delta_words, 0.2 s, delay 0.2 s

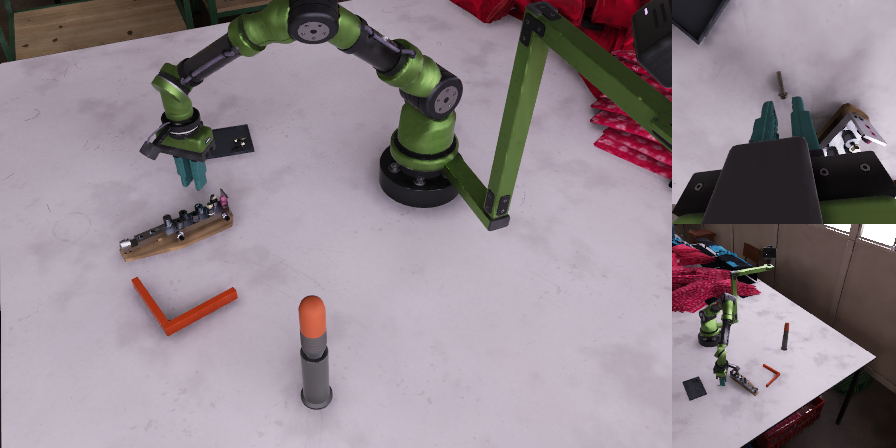R -286 823 963, 0 100 0, 94 0 -33, 19. Camera 858, -1 70 71, 100 1 0

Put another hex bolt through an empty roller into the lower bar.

R down 12 tipaway 0
